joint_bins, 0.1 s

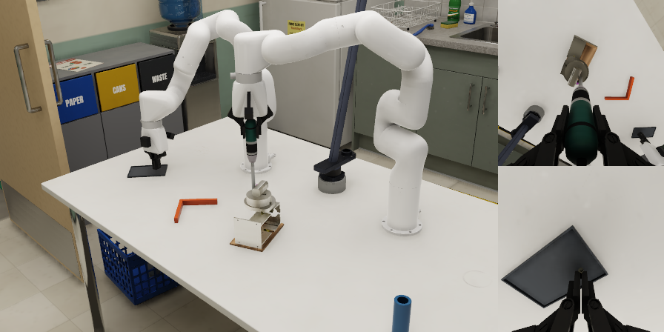R joints -19 6 -22 146 10 29 117, 351 -587 45, 4 3 -100, -22 98 2, 2. L joints 15 -4 30 103 2 80 90, 377 -5 338, 1 0 -100, 71 -71 1, 33. Camera 1446 1161 953, -61 -67 -42, -73 69 -5

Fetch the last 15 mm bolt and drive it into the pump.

127 125 132 127 137 139 92 0 128 128 128 129 128 127 128 0
